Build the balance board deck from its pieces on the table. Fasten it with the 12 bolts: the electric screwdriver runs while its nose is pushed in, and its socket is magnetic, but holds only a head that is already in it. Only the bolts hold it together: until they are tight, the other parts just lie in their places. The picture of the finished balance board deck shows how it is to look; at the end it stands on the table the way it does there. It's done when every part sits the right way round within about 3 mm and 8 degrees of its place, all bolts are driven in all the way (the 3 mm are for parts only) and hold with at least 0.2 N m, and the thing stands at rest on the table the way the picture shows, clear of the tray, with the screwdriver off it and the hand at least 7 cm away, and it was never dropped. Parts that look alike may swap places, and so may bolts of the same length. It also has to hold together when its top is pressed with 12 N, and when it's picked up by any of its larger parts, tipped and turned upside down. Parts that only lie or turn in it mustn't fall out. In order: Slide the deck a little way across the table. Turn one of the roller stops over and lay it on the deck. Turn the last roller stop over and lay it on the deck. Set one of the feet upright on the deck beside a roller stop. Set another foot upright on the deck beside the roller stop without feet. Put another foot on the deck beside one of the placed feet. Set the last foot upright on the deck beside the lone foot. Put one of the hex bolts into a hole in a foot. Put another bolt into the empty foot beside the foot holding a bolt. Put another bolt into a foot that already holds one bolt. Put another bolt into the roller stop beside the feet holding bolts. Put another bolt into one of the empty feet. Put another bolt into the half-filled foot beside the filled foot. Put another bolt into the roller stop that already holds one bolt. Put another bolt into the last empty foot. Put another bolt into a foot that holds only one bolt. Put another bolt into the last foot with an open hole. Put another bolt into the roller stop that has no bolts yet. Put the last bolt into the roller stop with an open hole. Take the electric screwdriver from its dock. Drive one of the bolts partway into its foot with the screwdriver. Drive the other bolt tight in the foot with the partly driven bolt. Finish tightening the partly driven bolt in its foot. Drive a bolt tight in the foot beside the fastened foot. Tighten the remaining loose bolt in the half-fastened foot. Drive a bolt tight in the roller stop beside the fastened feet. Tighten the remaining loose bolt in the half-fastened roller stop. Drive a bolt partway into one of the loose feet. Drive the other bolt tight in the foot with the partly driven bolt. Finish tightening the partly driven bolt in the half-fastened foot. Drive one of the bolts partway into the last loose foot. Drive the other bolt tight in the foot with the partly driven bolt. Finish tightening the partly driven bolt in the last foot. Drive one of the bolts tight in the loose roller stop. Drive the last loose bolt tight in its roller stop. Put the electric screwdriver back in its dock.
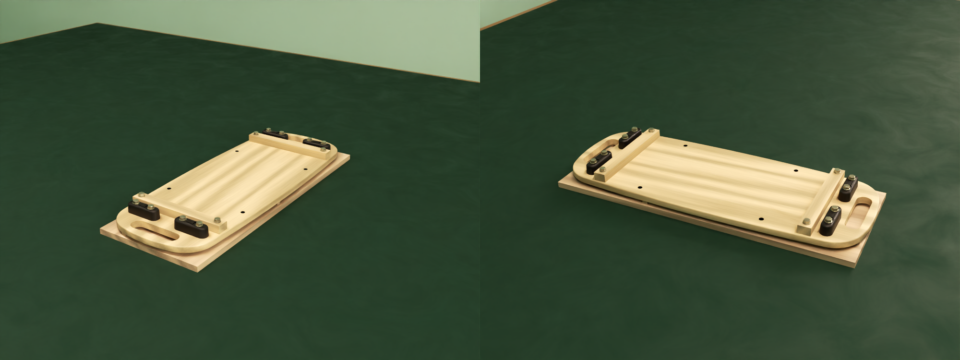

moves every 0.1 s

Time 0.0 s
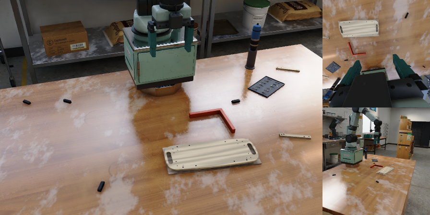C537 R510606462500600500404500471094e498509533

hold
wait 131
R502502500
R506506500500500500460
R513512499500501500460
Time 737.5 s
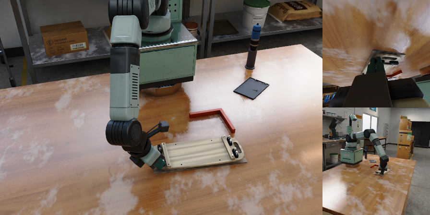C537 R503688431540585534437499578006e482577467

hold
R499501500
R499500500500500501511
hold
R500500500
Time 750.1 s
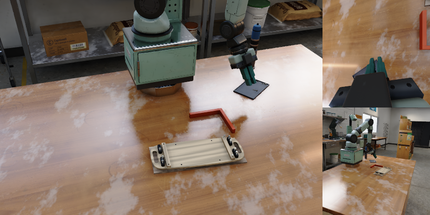C537 R594673526537585462412520458010e568543549

R522511548488488495500
R522512549488488495500
R522514549488488495500
R520513545489488495500
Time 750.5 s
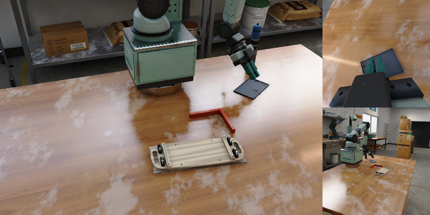C537 R604678548551573455423516438010e574554571

R516513540491490495500
R513513531493492496500e501524534
R509512520495495497500
R506510511497497498500
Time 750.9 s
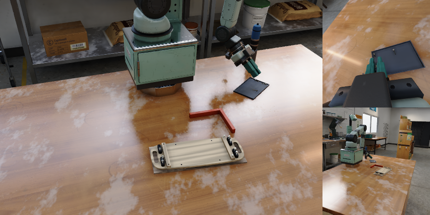C537 R610683560560566454431513428010e575564585

R503508505499498499500
R502505502
hold
hold
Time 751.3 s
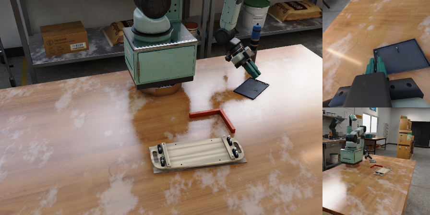C537 R611686562562564455433512427010e575567586

hold
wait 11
R500503500
R501505499
R501506499
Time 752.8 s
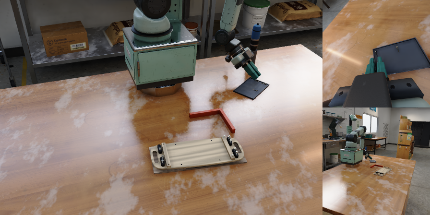C537 R611687562562564455433512427010e576568586

R501506500
R500505500
R499504500
hold
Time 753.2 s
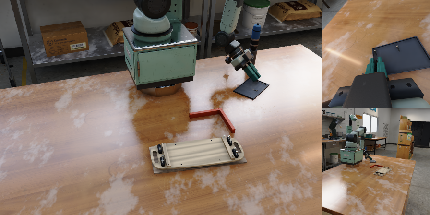C537 R611689562562564455433512427010e576570586

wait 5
R500501500
hold
hold
hold
hold
R500502500
hold
hold
hold
hold
Re502501495
hold
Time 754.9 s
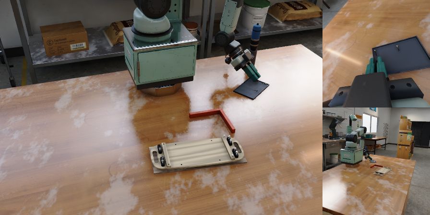C537 R611689562562564455433513427010e577571586

hold
hold
hold
R500502500500500501497
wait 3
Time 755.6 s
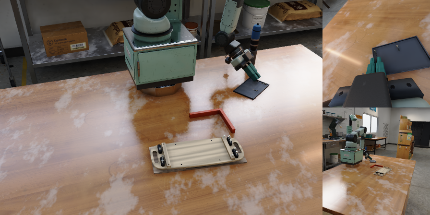C537 R611689562562564454433512427006e577570585

R500502499500500500497
hold
hold
R500502499500500501504
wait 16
R500500499
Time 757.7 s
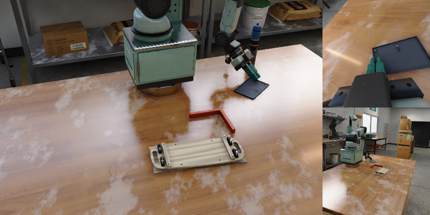C537 R611689562562564455433512427006e577570585

R500498499
R498494498500501500500
R496489496501503501500
R492485492502505502500
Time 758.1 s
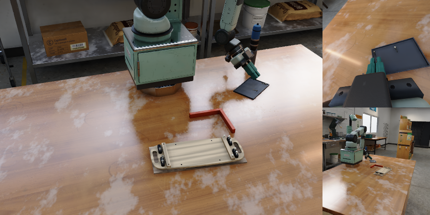C537 R610687561561565454432512428006e576568585

R488484488503508503500
R483486483504512505500
R480487478506515506500
R477487475507517506500
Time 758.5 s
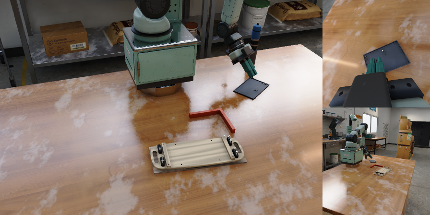C537 R603680553547572449419512442006e574558579

R474488473507518506500
R474490474507517506500
R474491474508518505500
R474492476509518505500
